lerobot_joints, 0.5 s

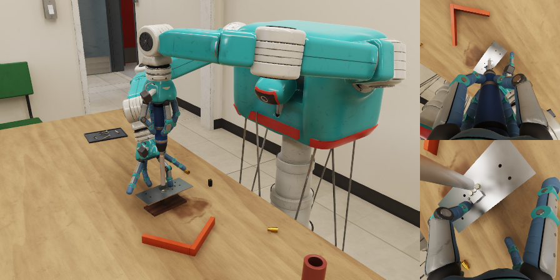R joints 63 36 -66 88 84 -71 137, 462 -72 797, -8 35 -93, 20 -91 -36, 86, tips 0 -50 123, 96 0 109, 0 49 123, -96 0 109. L joints 101 22 -77 73 -81 89 71, 480 -9 982, 1 0 -100, 100 0 1, 24, tips 0 17 121, 18 0 122, 0 -20 122, -19 0 122. Torso joints 407. Base. Camera 860 783 1315, -51 -77 -38, -83 55 1
{"right_j1.pos": 63.2, "right_j2.pos": 35.8, "right_j3.pos": -66.1, "right_j4.pos": 88.3, "right_j5.pos": 83.9, "right_j6.pos": -70.5, "right_j7.pos": 136.8, "right_grip.pos": 68, "right_thumb_x.pos": 0.0, "right_thumb_y.pos": -49.9, "right_thumb_z.pos": 123.2, "right_index_x.pos": 95.9, "right_index_y.pos": 0.0, "right_index_z.pos": 108.9, "right_middle_x.pos": 0.0, "right_middle_y.pos": 49.5, "right_middle_z.pos": 123.0, "right_ring_x.pos": -95.8, "right_ring_y.pos": 0.0, "right_ring_z.pos": 108.9, "left_j1.pos": 100.6, "left_j2.pos": 22.1, "left_j3.pos": -77.1, "left_j4.pos": 73.3, "left_j5.pos": -80.8, "left_j6.pos": 89.0, "left_j7.pos": 71.5, "left_grip.pos": 19, "left_thumb_x.pos": 0.0, "left_thumb_y.pos": 17.3, "left_thumb_z.pos": 121.4, "left_index_x.pos": 18.4, "left_index_y.pos": 0.0, "left_index_z.pos": 121.7, "left_middle_x.pos": 0.0, "left_middle_y.pos": -19.6, "left_middle_z.pos": 121.9, "left_ring_x.pos": -18.8, "left_ring_y.pos": 0.0, "left_ring_z.pos": 121.8, "t1.pos": 407.0, "forward.pos": 0.0, "left.pos": 0.0, "turn_left.pos": 0.0}

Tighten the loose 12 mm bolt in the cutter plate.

{"right_j1.pos": 64.9, "right_j2.pos": 36.7, "right_j3.pos": -65.2, "right_j4.pos": 90.2, "right_j5.pos": 84.8, "right_j6.pos": -72.7, "right_j7.pos": 138.5, "right_grip.pos": 68, "right_thumb_x.pos": 0.0, "right_thumb_y.pos": -49.4, "right_thumb_z.pos": 123.4, "right_index_x.pos": 95.6, "right_index_y.pos": 0.0, "right_index_z.pos": 109.1, "right_middle_x.pos": 0.0, "right_middle_y.pos": 49.8, "right_middle_z.pos": 123.0, "right_ring_x.pos": -95.2, "right_ring_y.pos": 0.0, "right_ring_z.pos": 109.2, "left_j1.pos": 100.6, "left_j2.pos": 22.1, "left_j3.pos": -77.0, "left_j4.pos": 73.4, "left_j5.pos": -80.8, "left_j6.pos": 89.0, "left_j7.pos": 71.5, "left_grip.pos": 7, "left_thumb_x.pos": -0.5, "left_thumb_y.pos": -9.9, "left_thumb_z.pos": 101.9, "left_index_x.pos": -19.6, "left_index_y.pos": 1.0, "left_index_z.pos": 89.6, "left_middle_x.pos": 0.0, "left_middle_y.pos": 20.3, "left_middle_z.pos": 88.8, "left_ring_x.pos": 20.2, "left_ring_y.pos": 1.0, "left_ring_z.pos": 88.9, "t1.pos": 407.1, "forward.pos": 0.2, "left.pos": 0.0, "turn_left.pos": 0.0}
